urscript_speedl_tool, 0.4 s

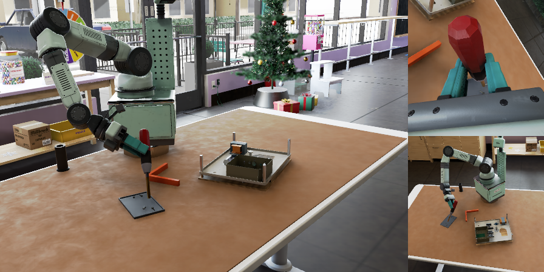R -202 423 1209, 86 50 -11, 26 -62 -74, 31. Camera 572, -1 30 95, 100 2 0

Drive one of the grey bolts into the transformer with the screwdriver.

speedl(in_tool([-0.018, -0.100, -0.027, 0.01, 0.14, -0.69]), a=5)
rq_move(255)
